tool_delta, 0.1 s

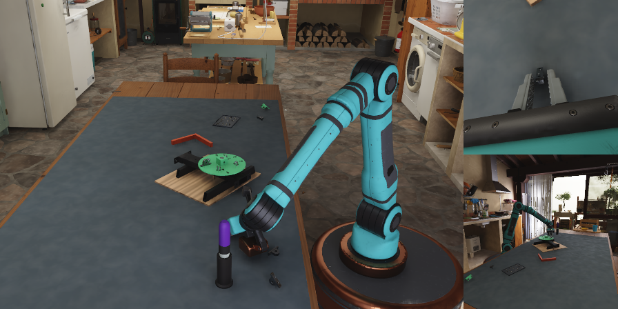R 16 826 1207, -35 69 64, 88 0 48, 23. Base. Camera 846, 0 43 90, 100 -1 0

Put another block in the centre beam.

R500499501500500500484
